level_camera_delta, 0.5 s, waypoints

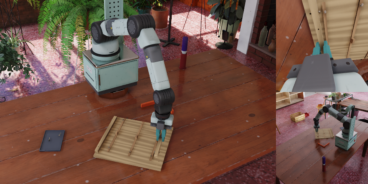R 120 1008 1200, -1 100 0, -97 -1 23, 14. Camera 1068, 1 54 84, 100 -2 0

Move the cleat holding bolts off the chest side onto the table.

R603492667500473500486
